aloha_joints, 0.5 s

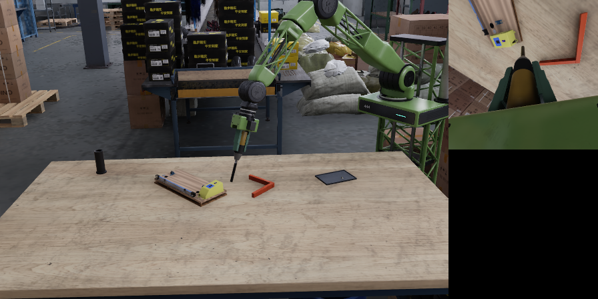R joints -1 52 86 15 21 -112, 1058 35 173, 35 9 -93, -92 -17 -37, 34. Torso joints 698. Base. Camera 2016 1425 845, -50 -78 -37, -83 55 -3
[-0.012, 0.902, 1.507, 0.258, 0.371, -1.963, 0.32, 0.698, 0.000, 0.000, 0.000]

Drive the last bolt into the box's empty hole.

[-0.012, 0.879, 1.528, 0.270, 0.389, -1.933, 0.23, 0.698, 0.000, 0.000, 0.000]
